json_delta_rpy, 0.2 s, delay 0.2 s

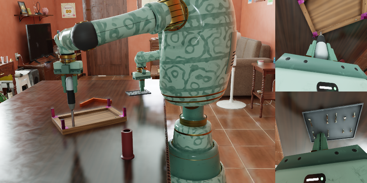R 424 -447 15, -1 1 -100, 71 71 0, 2. L 472 277 192, 1 -1 -100, -95 -30 0, 32. Base. Camera -227 1250 483, 36 -90 -26, -93 -37 -3

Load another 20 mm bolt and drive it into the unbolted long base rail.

{"right": {"position": {"x": 0.5, "y": 0.0, "z": 3.5}, "grip": 0.00}, "left": {"grip": 0.20}}
